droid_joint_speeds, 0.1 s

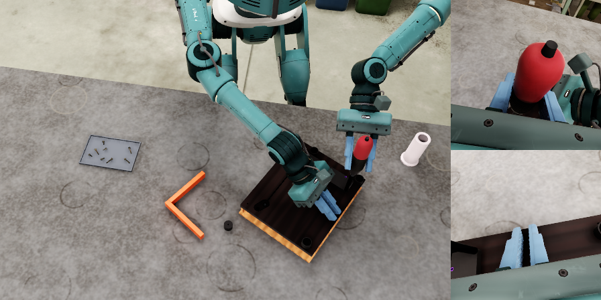R joints 82 0 -88 37 -84 36 -18, 715 67 826, 52 55 -65, 73 -68 1, 11. L joints 112 31 -115 92 -129 41 71, 667 108 959, 83 -20 -52, -25 -97 -3, 34. Torso joints 261. Base. Camera 1154 -239 1830, -54 6 -84, 10 100 0

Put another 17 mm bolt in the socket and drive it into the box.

[0.00, 0.00, 0.00, 0.00, 0.00, 0.00, 0.00, 0.90, 0.00, 0.00, 0.00, 0.00, 0.00, 0.00, 0.00, 0.91, 0.000, 0.000, 0.000, 0.00]
